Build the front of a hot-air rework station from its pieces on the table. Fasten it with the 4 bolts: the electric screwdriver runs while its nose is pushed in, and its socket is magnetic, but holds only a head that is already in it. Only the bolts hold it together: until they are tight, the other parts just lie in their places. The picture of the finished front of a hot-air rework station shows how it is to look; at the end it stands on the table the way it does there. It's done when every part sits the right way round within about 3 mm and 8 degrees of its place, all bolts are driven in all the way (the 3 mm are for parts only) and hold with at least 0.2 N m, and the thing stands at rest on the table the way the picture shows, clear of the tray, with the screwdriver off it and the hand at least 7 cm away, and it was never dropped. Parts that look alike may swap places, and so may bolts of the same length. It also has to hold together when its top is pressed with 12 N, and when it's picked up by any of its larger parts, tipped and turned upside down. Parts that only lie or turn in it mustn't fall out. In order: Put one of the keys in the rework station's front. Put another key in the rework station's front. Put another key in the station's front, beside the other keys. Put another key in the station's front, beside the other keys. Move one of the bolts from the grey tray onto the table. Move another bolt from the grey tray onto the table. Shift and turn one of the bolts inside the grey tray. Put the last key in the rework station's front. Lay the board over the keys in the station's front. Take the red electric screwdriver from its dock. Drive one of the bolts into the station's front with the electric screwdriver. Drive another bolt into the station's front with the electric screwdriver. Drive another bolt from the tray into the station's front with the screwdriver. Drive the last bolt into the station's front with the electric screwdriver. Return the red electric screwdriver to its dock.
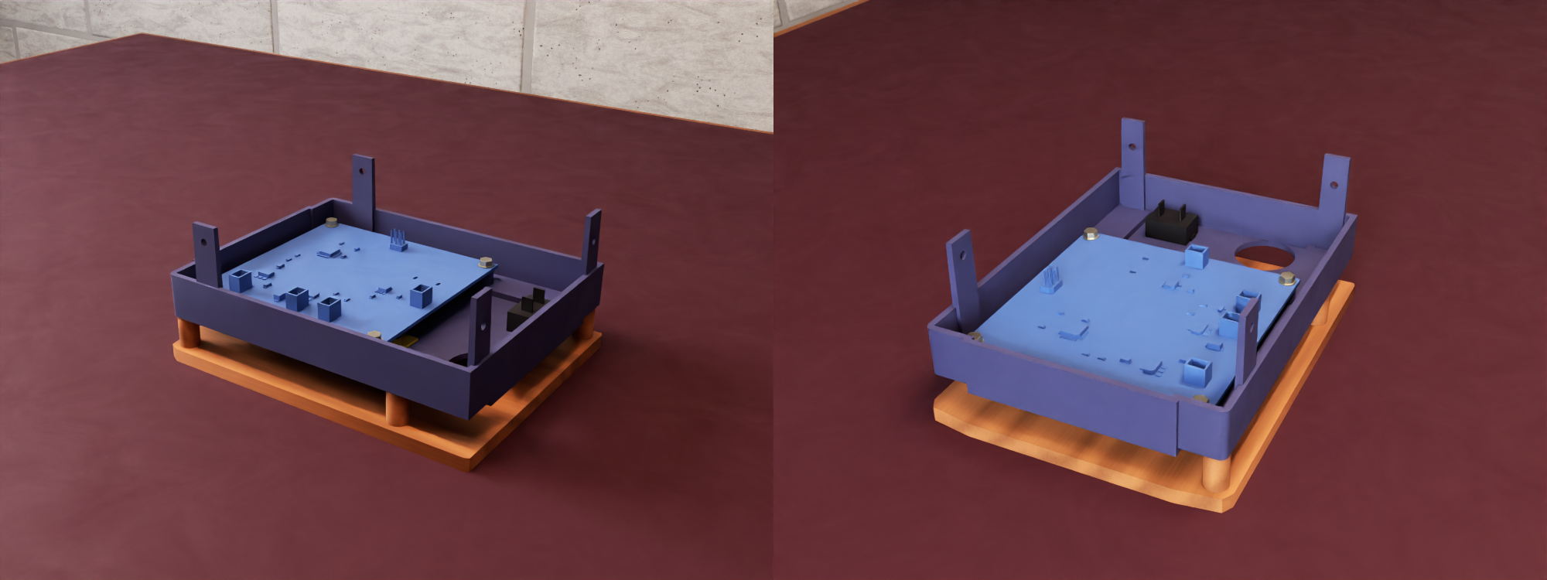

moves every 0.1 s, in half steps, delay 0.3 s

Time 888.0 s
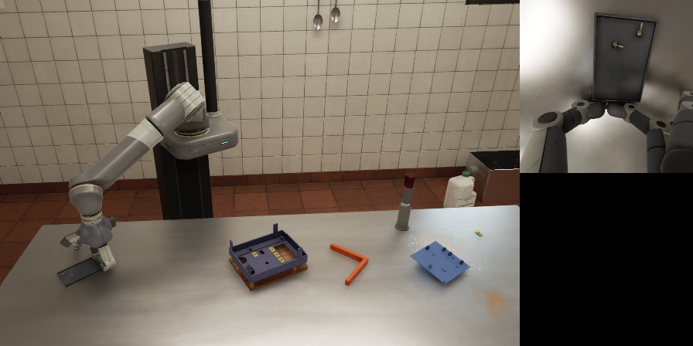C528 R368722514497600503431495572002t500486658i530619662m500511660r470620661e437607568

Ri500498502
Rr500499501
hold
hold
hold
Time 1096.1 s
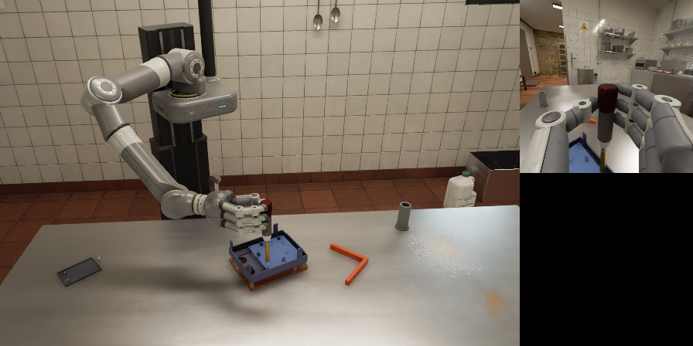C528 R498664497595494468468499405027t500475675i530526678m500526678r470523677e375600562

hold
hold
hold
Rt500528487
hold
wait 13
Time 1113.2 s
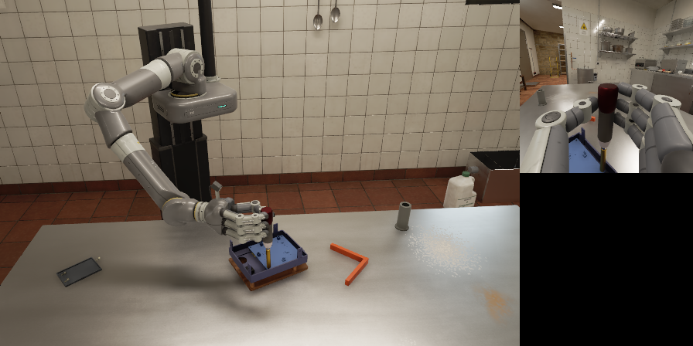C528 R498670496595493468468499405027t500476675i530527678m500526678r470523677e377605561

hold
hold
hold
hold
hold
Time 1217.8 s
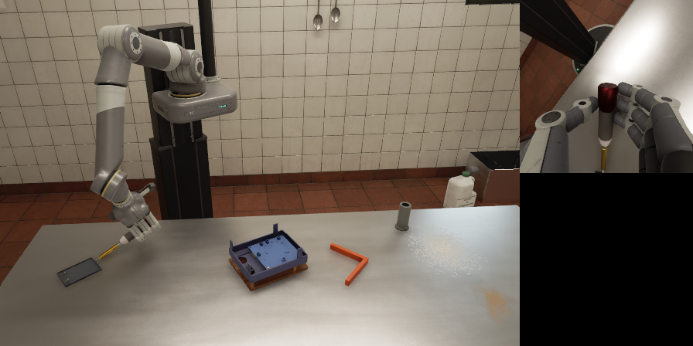C528 R396705542509587549563533430027t500475675i530526678m500526678r470524677e398561559

hold
hold
hold
hold
hold
hold
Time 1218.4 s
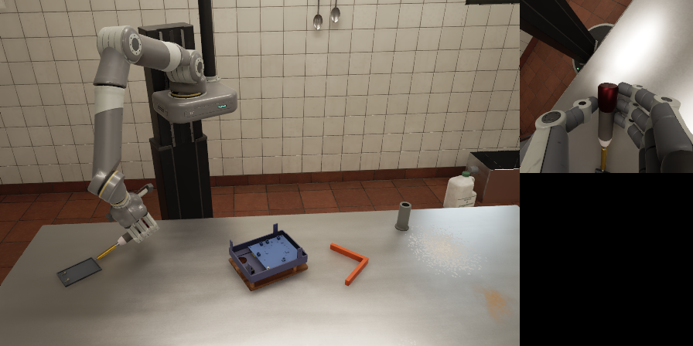C528 R395705541509586549563533430027t500475675i530526678m500526678r470524677e397561559

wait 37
R500494500
R503488501
R506478504
R508466503501500502500
R522458499505490506500
R540458497512476512500
R563460493521462517500
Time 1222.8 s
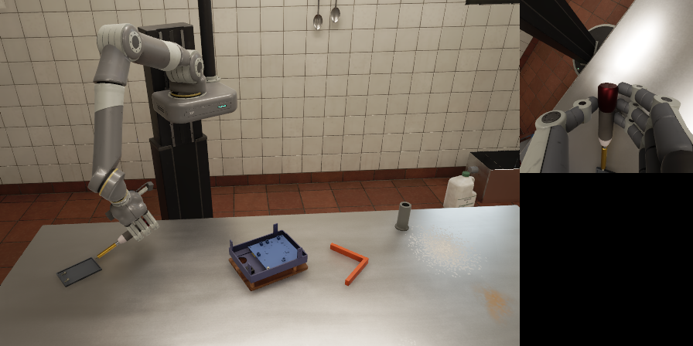C528 R396701542509586549563533430027t500475675i530526678m500526678r470524677e398557560

R575462492525454521500
R583464493527450525500
R583464495527450525500
R582462496527450525500
R582462496529450524500
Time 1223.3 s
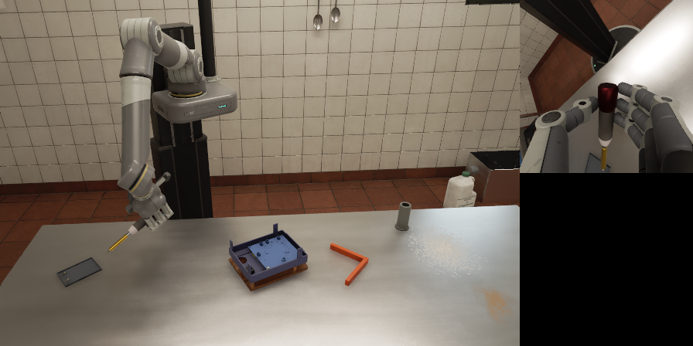C528 R410690540481577561574552458027t500476675i530526678m500526678r470524677e425558556

R581464498528450522500
R579464499526450523500
R576464498527450525500
R576464498527450525500
R577464500527450525500
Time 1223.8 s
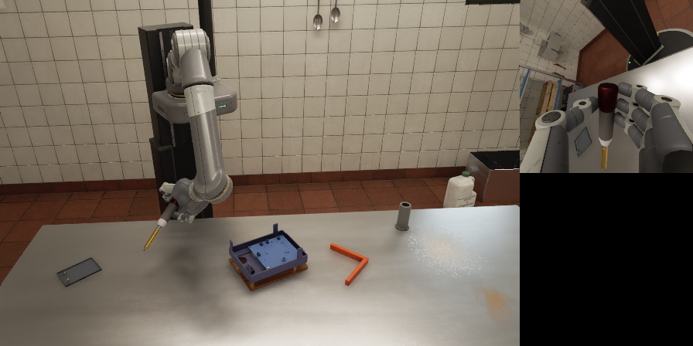C528 R431680539437552558569572510027t500476675i530526678m500526678r470524677e458566558

R576464502526450523500t500527488
R576464502526450523500
R575462501525450526500
R575462501524450524500
R575464501526450523500
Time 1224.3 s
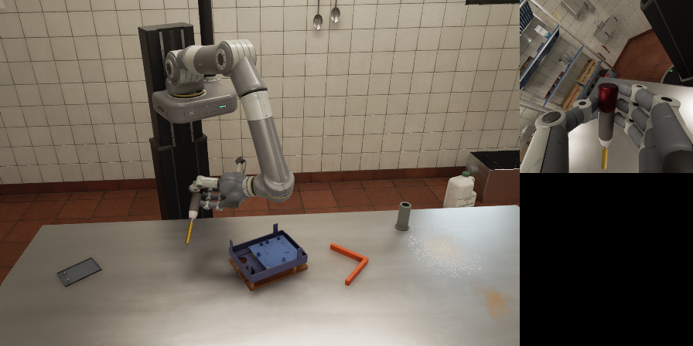C528 R452669538407524529537575555027t500476675i530526678m500526678r470524677e487575572

R571468501526450523500
R570474499524450524500e550502570
R569480501524450524500
R570484503526450523500
R568486504526452523500
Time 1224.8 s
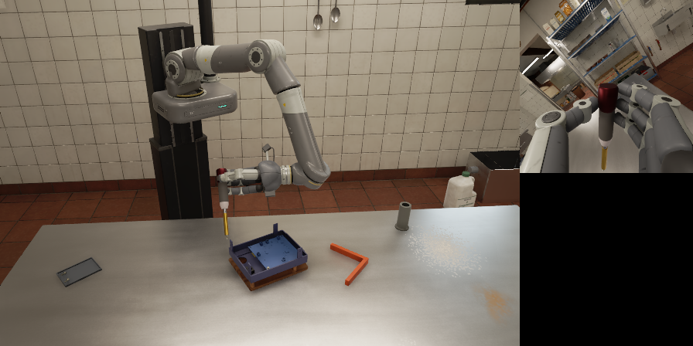C528 R472659537401501484488560579027t500476675i530526678m500526678r470524677e506577593

R565486503525452521500
R564486501525450521500e512470550
R566484500525450521500
R568488500525452521500
R566492500523452522500
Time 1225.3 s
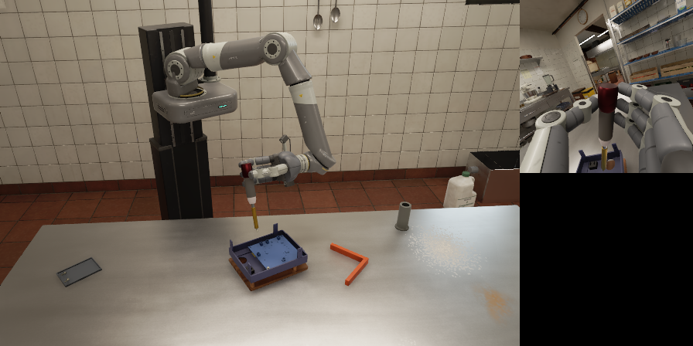C528 R492654536421491439440532573027t500476675i530526678m500526678r470524677e513572609

R560506501522456519500
R547520502518466516500e497484508
R529534500511478510500
R508542498
R500538500501498502500
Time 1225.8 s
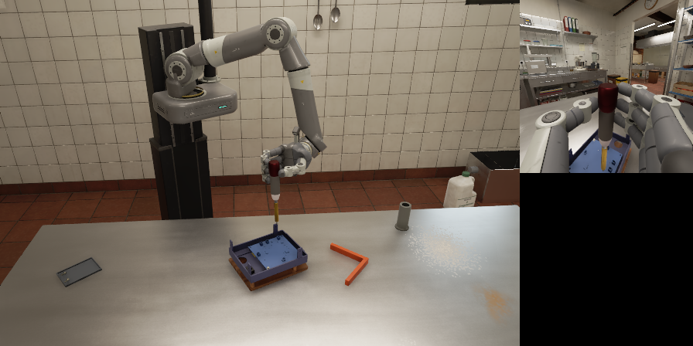C528 R511654536457496410410503543027t500476675i530526678m500526678r470524677e513564618

R498528501
R498514501
R498504501
hold
R500498500502500499500
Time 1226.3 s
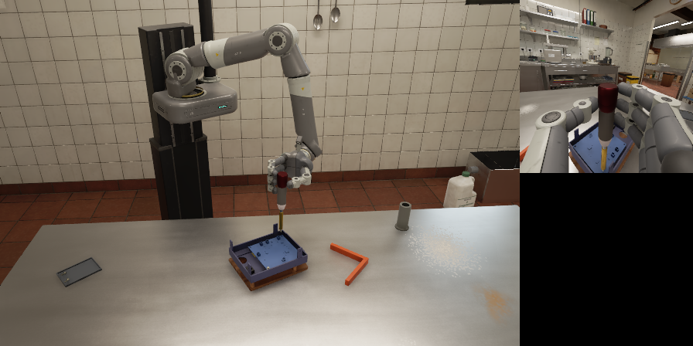C528 R514663536463498407407498537027t500476675i530526678m500526678r470524677e515571617

hold
hold
R498500501
hold
hold
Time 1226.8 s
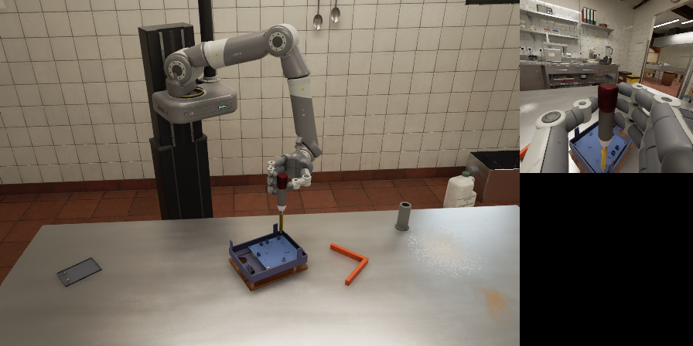C528 R514664536463499407407498537027t500476675i530526678m500526678r470524677e515570617

hold
hold
hold
hold
hold
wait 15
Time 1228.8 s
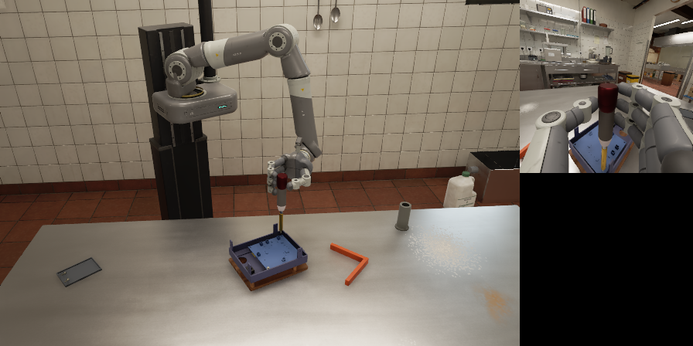C528 R514664536463499407407498537027t500476675i530526678m500526678r470524677e515570617

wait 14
Rm500483494
hold
hold
hold
hold
R503504501
R505508502
R505508502
R503506501
R500506500
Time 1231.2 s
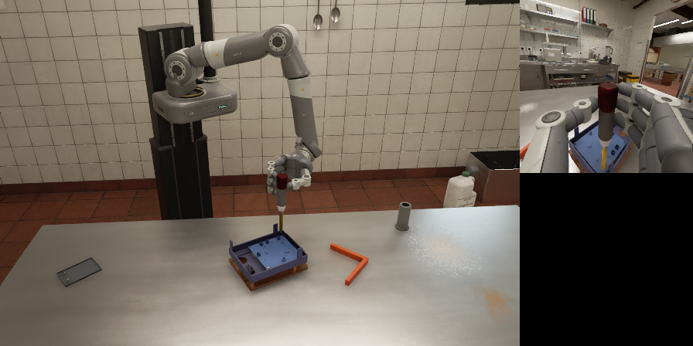C528 R514665536463499407407498537027t500476675i530526678m500526678r470524677e516572617

R500506500
hold
hold
R498498501
hold
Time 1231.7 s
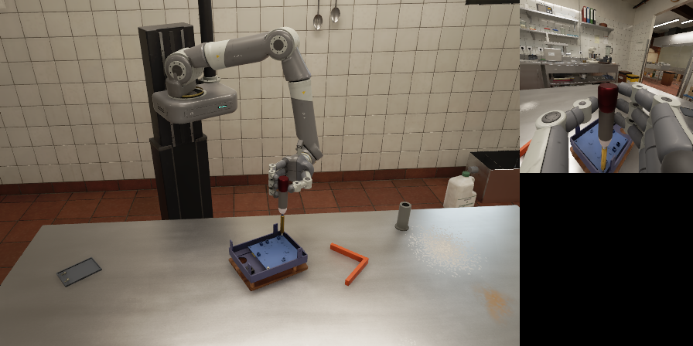C528 R515667536463499407407498537027t500476675i530526678m500526678r470524677e516573617

hold
hold
hold
hold
hold
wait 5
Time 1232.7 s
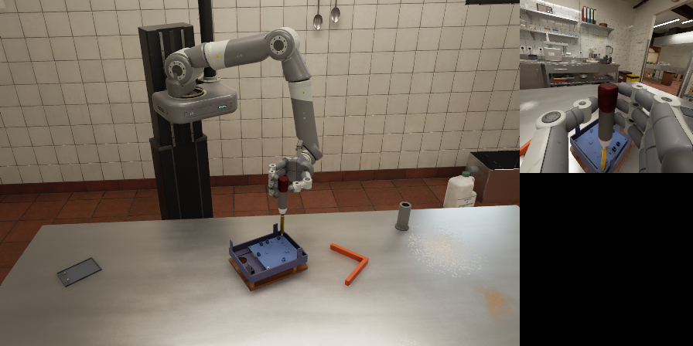C528 R514667537463499407407498537027t500476675i530526678m500526678r470524677e516573617

hold
hold
hold
hold
hold
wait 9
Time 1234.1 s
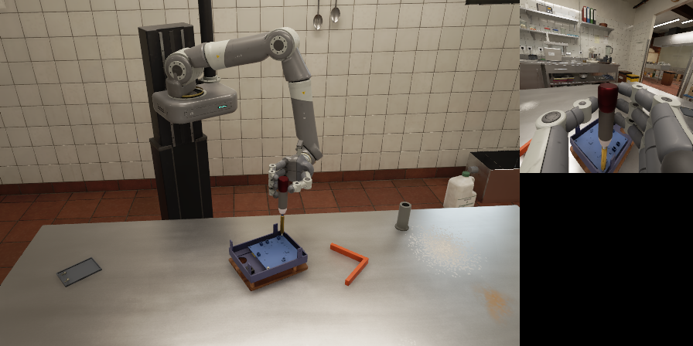C528 R514667537463499407407498537027t500476675i530526678m500526678r470524677e516573617

hold
hold
hold
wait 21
R499502498
hold
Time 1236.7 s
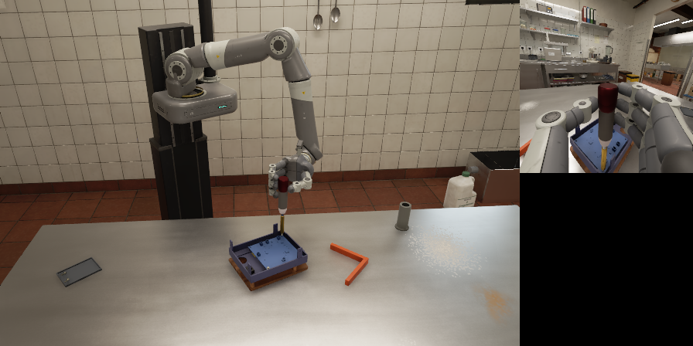C528 R514667537463499407407498537027t500476675i530526678m500526678r470524677e516573617

R500504500
R500504500
R498502501
R498500501
hold
R500500500
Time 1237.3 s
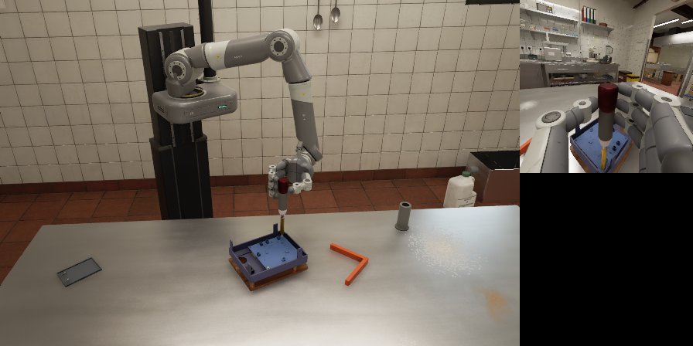C528 R515668536463499407407498537027t500476675i530526678m500526678r470524677e516574617

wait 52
R500500500
R500504500
R498504501
R498504501
R501504502
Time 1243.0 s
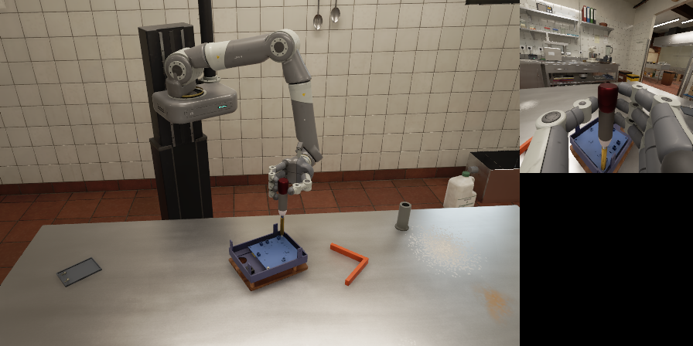C528 R514669536463499407407498537027t500476675i530526678m500526678r470524677e517575617

R501506502
R501508502
R501508502
hold
hold
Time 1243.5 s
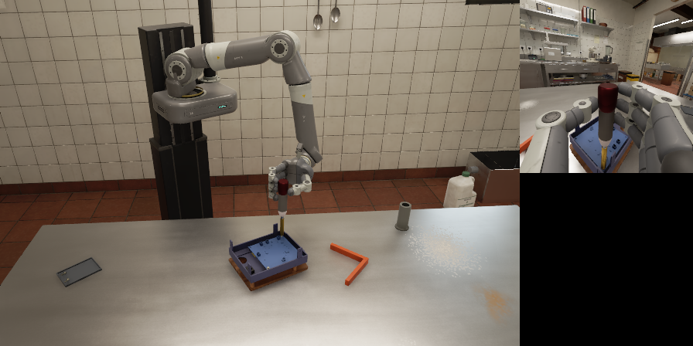C528 R514670537463498407407498537027t500476675i530526678m500526678r470524677e517576617

R500506500
hold
hold
R503506501
hold
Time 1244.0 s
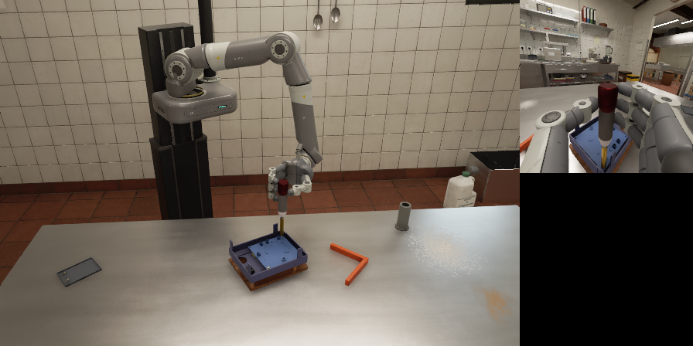C528 R514670537463498407407498537027t500476675i530526678m500526678r470524677e517577617

hold
R500506500
hold
hold
R501508502
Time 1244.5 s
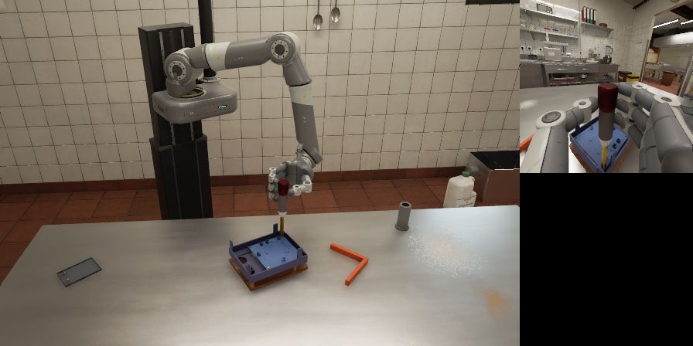C528 R515670537463498407407498537027t500476675i530526678m500526678r470524677e517577618

hold
hold
R500508500
hold
hold
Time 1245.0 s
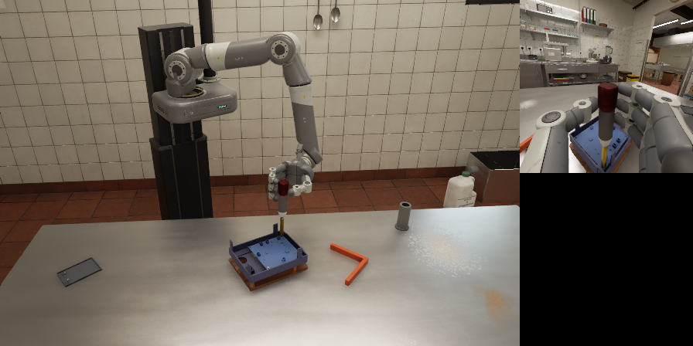C528 R515670537463498407407498537027t500476675i530526678m500526678r470524677e517577618

hold
hold
R500510500
hold
hold
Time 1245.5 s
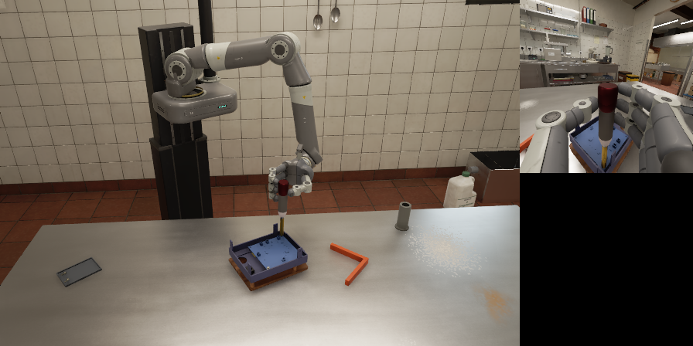C528 R515670537463498407407498537027t500476675i530526678m500526678r470524677e517577618

hold
hold
hold
hold
R500510500
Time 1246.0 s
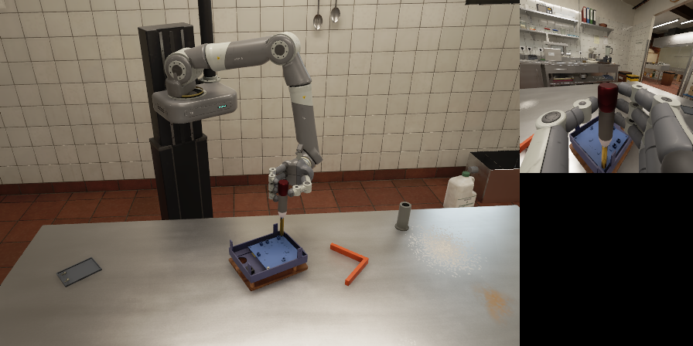C528 R514670537463498407407498537027t500476675i530526678m500526678r470524677e517577617

hold
hold
hold
R501512502
hold
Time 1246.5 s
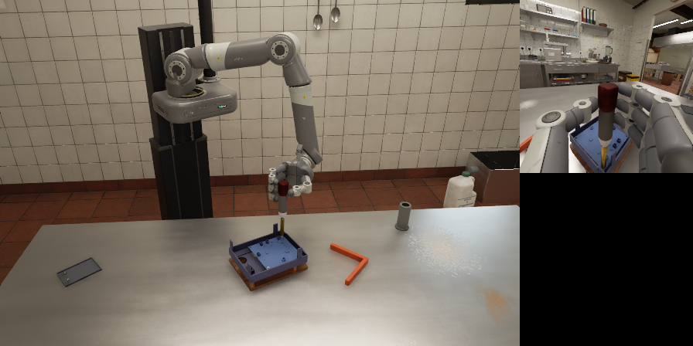C528 R515670537463498407407499537027t500476675i530526678m500526678r470524677e517577617

hold
hold
hold
hold
hold
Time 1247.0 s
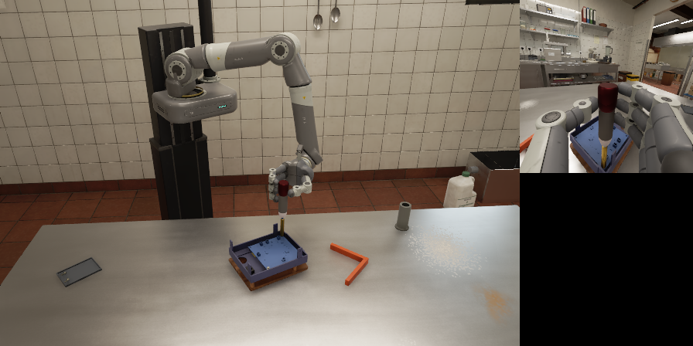C528 R515671537463498407407499537027t500476675i530526678m500526678r470524677e517578618

hold
hold
R500510500
hold
hold
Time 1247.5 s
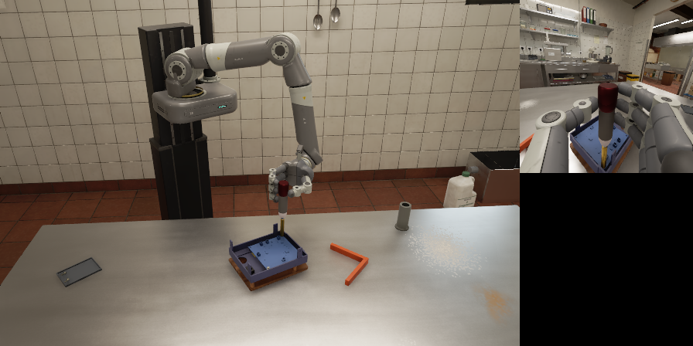C528 R515671537463498407407499537027t500476675i530526678m500526678r470524677e517578617

R500510500
hold
hold
hold
hold
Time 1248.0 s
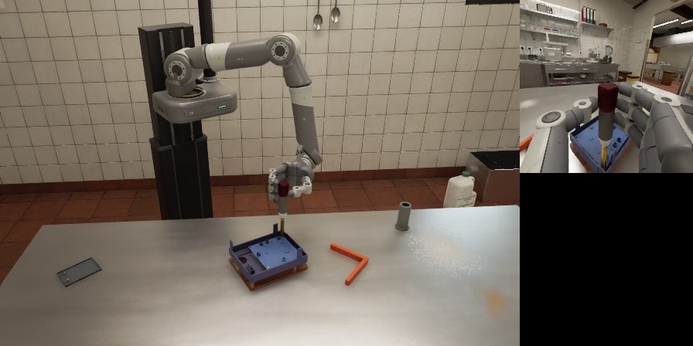C528 R515671537463498407407499537027t500476675i530526678m500526678r470524677e517578617

hold
R498506501
R498502501
R500500500
R500500500e497498493
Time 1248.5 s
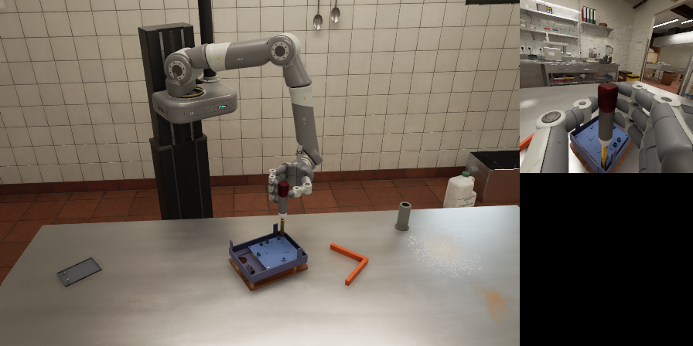C528 R515671537463498407407499537027t500476675i530526678m500526678r470524677e517578617

hold
R497502499
hold
R500504500500500500500
hold
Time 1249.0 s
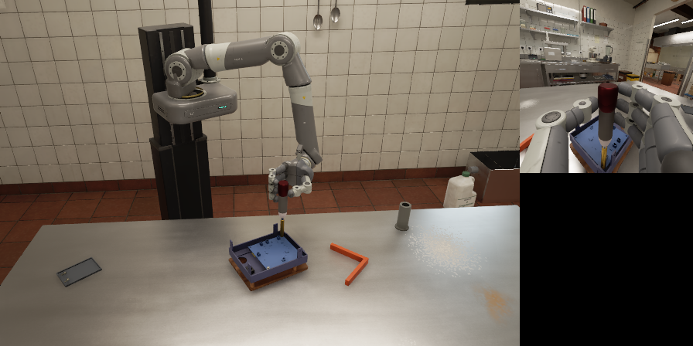C528 R514671537463498407407498537027t500476675i530526678m500526678r470524677e517577617

hold
hold
hold
hold
hold
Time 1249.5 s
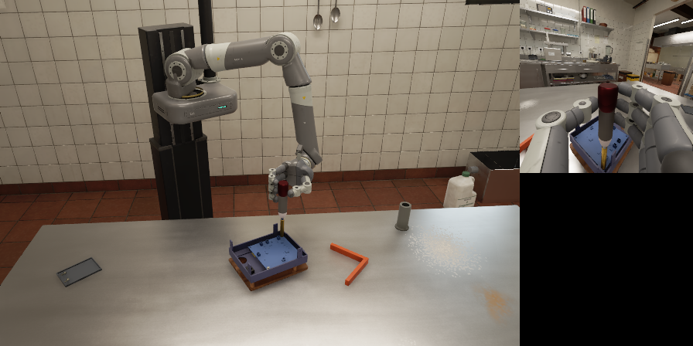C528 R514671537463498407407499537027t500476675i530526678m500526678r470524677e517577617

hold
hold
hold
hold
hold
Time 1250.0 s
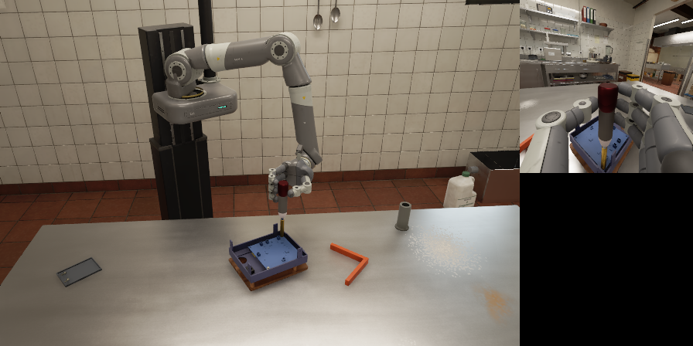C528 R514671537463498407407499537027t500476675i530526678m500526678r470524677e517577617

Ri500485495
hold
hold
hold
hold
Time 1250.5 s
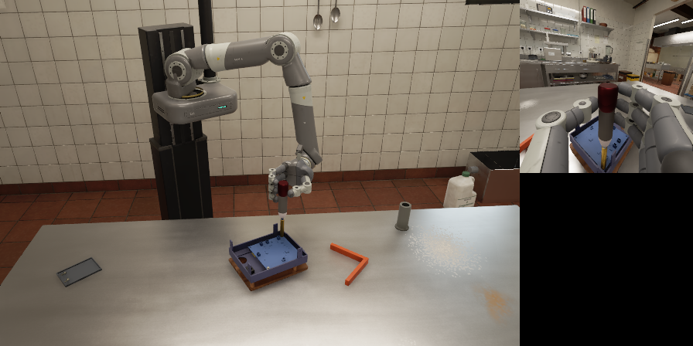C528 R514671537463498407407499537027t500476675i530526678m500526678r470524677e517577617

hold
hold
hold
hold
hold
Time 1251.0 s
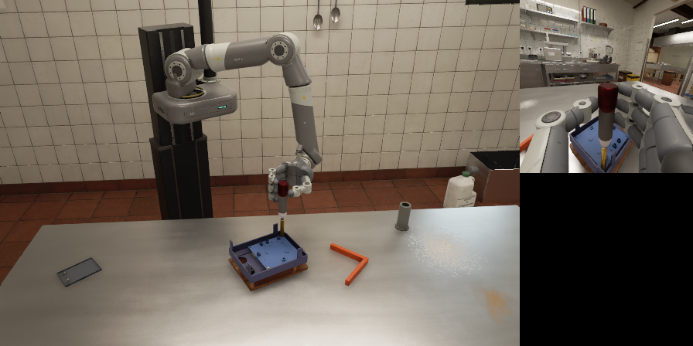C528 R514671537463498407407499537027t500476675i530526678m500526678r470524677e517577617

hold
hold
hold
hold
hold
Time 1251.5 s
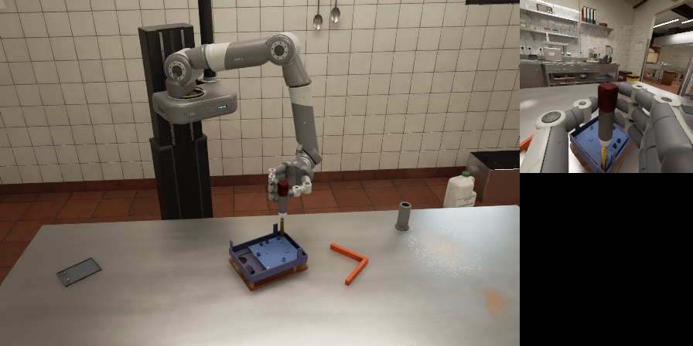C528 R514671537463498407407499537027t500476675i530526678m500526678r470524677e517577617

hold
hold
hold
hold
hold
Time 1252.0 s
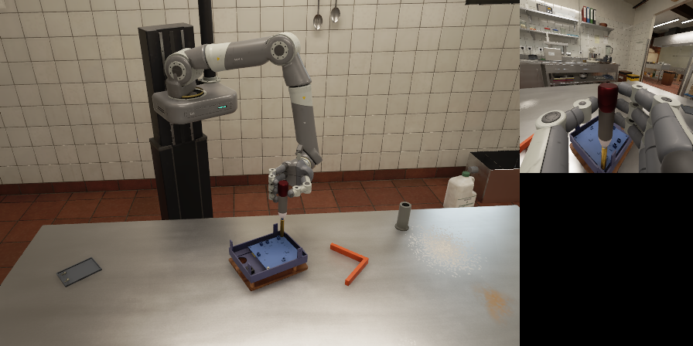C528 R514671537463498407407499537027t500476675i530526678m500526678r470524677e517577617

hold
hold
hold
hold
hold
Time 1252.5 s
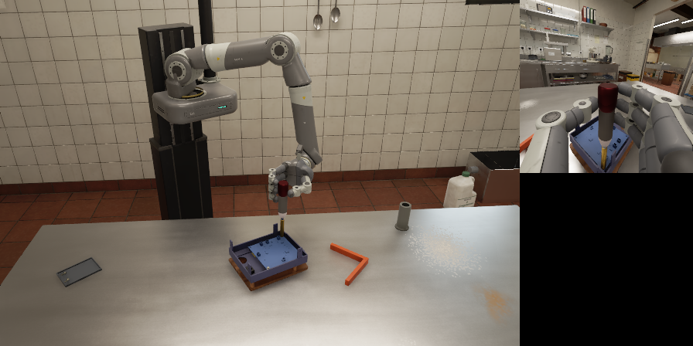C528 R514671537463498407407499537027t500476675i530526678m500526678r470524677e517577617

hold
hold
hold
hold
hold
